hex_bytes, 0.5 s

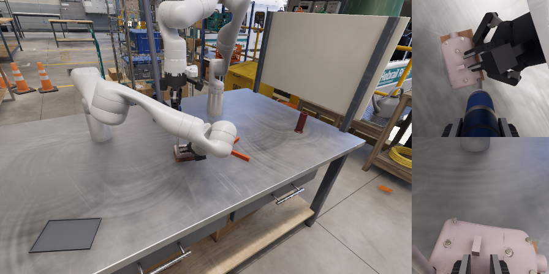R -38 492 720, -32 61 72, 91 -1 41, 19. L -91 322 712, 1 100 -1, 3 -1 -100, 33. Camera 554, 3 52 86, 100 -6 0

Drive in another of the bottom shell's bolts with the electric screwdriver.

800800800800800800C8680D7F780F800800800C3D
